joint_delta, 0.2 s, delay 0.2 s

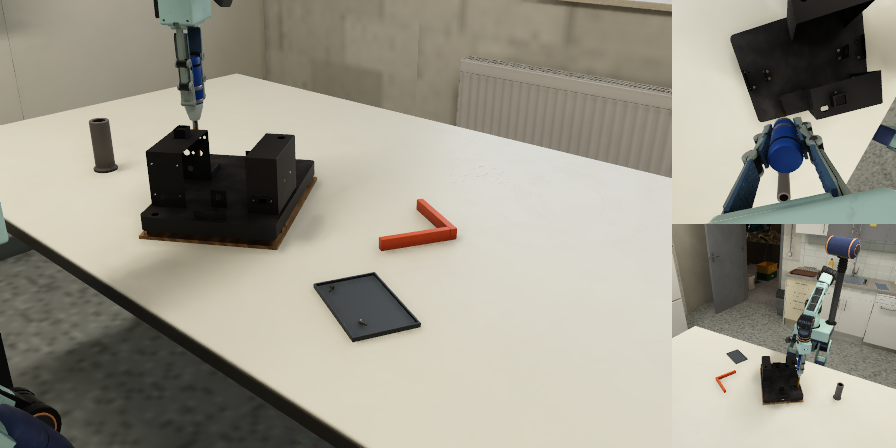R joints -32 34 -28 92 18 59 56, 545 111 189, 0 0 -100, -84 -54 0, 36. Torso joints 327. Base. Camera -203 -953 514, 66 62 -42, 69 -73 0

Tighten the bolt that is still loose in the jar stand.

R520493494464492542488465 B500500500
